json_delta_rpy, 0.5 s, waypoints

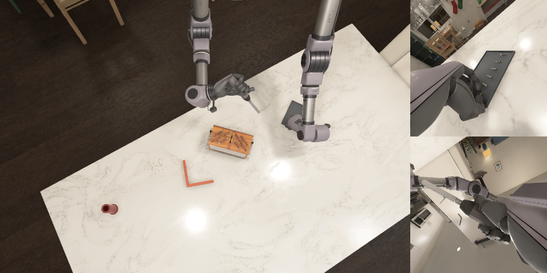R 372 -43 419, 55 70 46, -79 61 2, 0, tips 64 97 78, 20 32 76, 5 29 63, -10 28 59, -27 40 71. L 366 243 4, 0 0 -100, 87 50 0, 1, tips 15 -35 108, 22 -58 110, 5 -44 74, -11 -40 66, -27 -38 59. Base. Camera 820 -215 1358, -29 0 -96, 2 100 0

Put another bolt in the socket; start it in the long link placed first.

{"right": {"position": {"x": 0.2, "y": 0.3, "z": 0.5}, "rotation": {"roll": -0.1, "pitch": 0.1, "yaw": 0.0}, "thumb": {"thumb_x": 1.0, "thumb_y": -1.5, "thumb_z": 1.8}, "index": {"index_x": 0.0, "index_y": 0.3, "index_z": -5.5}, "middle": {"middle_x": 0.0, "middle_y": 1.8, "middle_z": -3.7}, "ring": {"ring_x": 0.0, "ring_y": 1.3, "ring_z": -3.5}, "little": {"little_x": -0.3, "little_y": 0.7, "little_z": -1.0}}, "left": {"position": {"x": -8.7, "y": 1.2, "z": -4.2}, "rotation": {"roll": 0.0, "pitch": -0.1, "yaw": 0.0}, "thumb": {"thumb_x": 0.0, "thumb_y": 0.2, "thumb_z": 0.0}, "index": {"index_x": -0.3, "index_y": 0.8, "index_z": -0.1}, "middle": {"middle_x": 0.0, "middle_y": 0.6, "middle_z": 0.0}, "ring": {"ring_x": -0.1, "ring_y": 0.6, "ring_z": -0.5}, "little": {"little_x": -0.3, "little_y": 0.1, "little_z": 0.1}}}
